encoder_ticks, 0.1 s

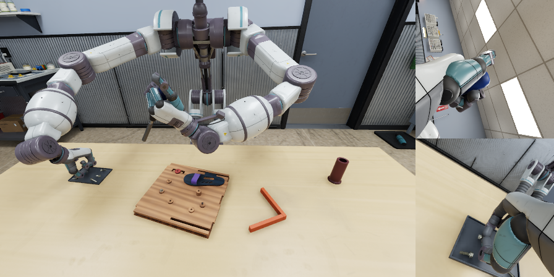R joints 96 49 -97 64 105 -104 -157, 655 -473 10, -6 1 -100, -99 15 6, 0, tips 24 48 132, 28 67 135, 9 55 80. L joints 91 30 -91 87 57 62 129, 706 -84 426, -46 -51 72, -87 43 -25, 0, tips 86 -117 98, 31 -43 89, 7 -42 75. Torso joints 468. Base. Camera 1232 128 550, -85 -9 -52, -8 100 -3
3144,2602,945,2771,3238,867,266,0,24,48,132,28,67,135,9,55,80,3082,2386,1010,3039,2691,2757,3518,0,86,-117,98,31,-43,89,7,-42,75,468,0,0,2048

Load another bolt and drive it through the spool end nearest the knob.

3152,2610,952,2784,3240,854,273,0,25,51,131,28,65,134,9,55,79,3082,2385,1010,3039,2690,2757,3518,0,84,-118,98,32,-44,83,8,-45,70,468,0,0,2048
